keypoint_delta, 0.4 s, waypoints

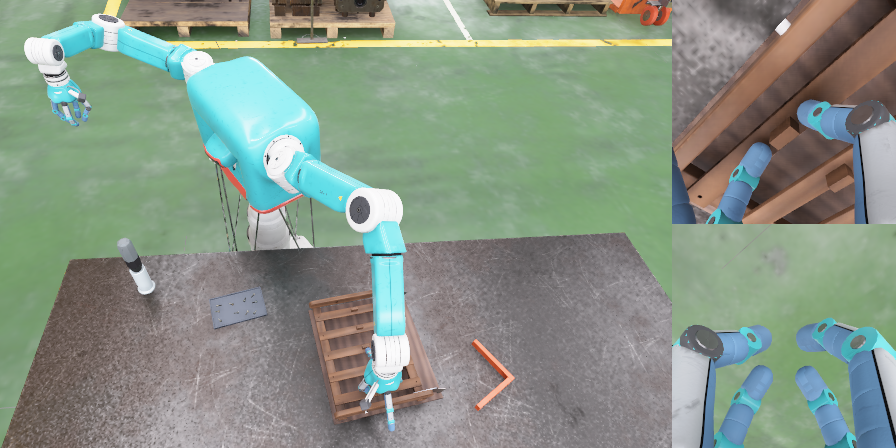R -752 834 1111, -1 100 0, -97 -1 -22, 26, tips 0 -20 123, 20 0 123, 0 20 123, -20 0 123. L 151 1055 387, 1 100 -1, -97 1 -23, 28, tips 0 21 123, 93 0 111, 0 -21 123, -95 0 110. Base. Camera 1105, 3 76 65, 100 -4 0

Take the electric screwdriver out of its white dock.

R500500500504500500496500498i500500500m500500500r500500500 L499466498496501500505501502t500500500i503500497m500500500r498500498 B500500500
